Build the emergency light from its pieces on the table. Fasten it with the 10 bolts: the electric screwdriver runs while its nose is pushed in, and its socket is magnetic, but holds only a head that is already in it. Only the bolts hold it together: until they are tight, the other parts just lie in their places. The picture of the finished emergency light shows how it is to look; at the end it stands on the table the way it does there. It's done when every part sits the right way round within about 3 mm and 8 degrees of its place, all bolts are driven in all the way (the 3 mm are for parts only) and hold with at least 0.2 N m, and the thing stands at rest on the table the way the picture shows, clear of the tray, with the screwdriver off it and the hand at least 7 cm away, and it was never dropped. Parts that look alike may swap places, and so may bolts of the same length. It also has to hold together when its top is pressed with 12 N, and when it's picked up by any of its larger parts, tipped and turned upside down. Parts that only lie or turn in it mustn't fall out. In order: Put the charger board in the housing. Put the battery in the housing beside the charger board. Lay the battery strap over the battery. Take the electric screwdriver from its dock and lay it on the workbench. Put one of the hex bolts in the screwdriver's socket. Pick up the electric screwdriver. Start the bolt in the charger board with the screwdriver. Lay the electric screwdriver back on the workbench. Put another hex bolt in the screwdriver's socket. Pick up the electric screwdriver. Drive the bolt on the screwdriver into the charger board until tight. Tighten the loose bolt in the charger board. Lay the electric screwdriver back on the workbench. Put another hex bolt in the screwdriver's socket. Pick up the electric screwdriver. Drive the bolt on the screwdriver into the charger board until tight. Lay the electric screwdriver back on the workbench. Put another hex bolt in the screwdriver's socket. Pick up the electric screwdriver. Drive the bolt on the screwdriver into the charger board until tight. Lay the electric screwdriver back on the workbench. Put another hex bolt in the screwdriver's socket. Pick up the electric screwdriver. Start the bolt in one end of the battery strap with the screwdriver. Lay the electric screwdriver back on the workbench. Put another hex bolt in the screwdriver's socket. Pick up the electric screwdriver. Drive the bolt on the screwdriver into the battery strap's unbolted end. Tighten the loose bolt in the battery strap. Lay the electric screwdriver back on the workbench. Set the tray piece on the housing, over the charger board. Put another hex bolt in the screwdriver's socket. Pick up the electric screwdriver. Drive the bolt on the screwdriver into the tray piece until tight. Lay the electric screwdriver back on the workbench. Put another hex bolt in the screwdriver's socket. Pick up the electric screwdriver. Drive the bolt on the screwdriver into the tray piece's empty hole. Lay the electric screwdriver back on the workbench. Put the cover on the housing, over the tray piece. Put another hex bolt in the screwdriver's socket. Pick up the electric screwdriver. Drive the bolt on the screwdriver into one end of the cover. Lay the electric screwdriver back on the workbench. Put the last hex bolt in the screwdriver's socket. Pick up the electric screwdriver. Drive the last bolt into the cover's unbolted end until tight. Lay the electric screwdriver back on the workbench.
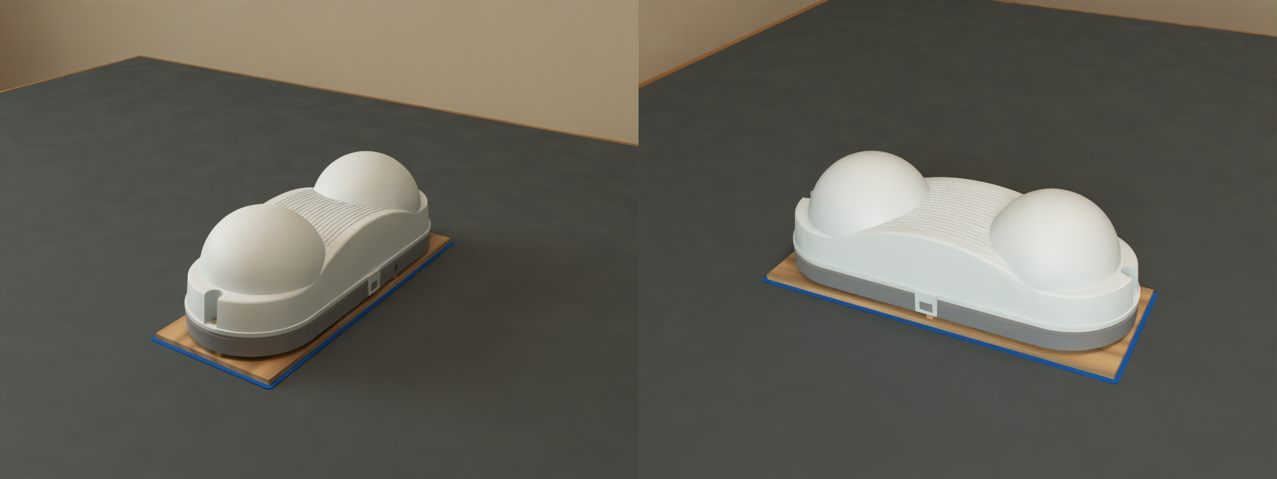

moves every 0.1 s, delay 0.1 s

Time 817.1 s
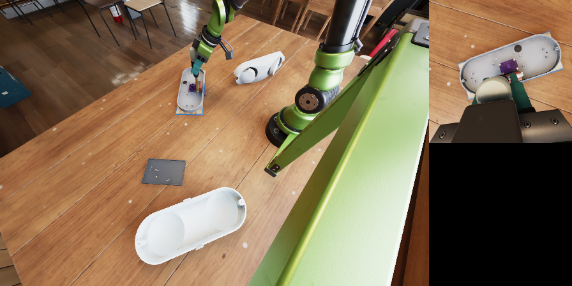C562 R479598392453588508518500598034e559504351

hold
hold
hold
hold
